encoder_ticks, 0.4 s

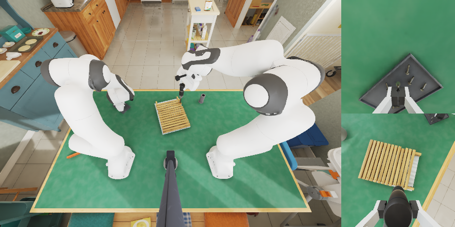R joints 5 2 18 128 32 58 -116, 503 -89 1028, -23 41 -88, 87 50 0, 36. L joints 7 23 -12 144 21 14 73, 503 432 790, 0 0 -100, -99 -15 0, 2. Head 0 60. Camera -93 0 1656, 50 0 -87, 0 -100 0
2106,2069,2258,3499,2417,2713,731,36,2128,2314,1908,3689,2290,2203,2882,2,2047,2731

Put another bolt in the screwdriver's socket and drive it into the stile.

2108,2070,2260,3498,2415,2713,737,26,2128,2314,1908,3689,2290,2203,2882,0,2047,2732
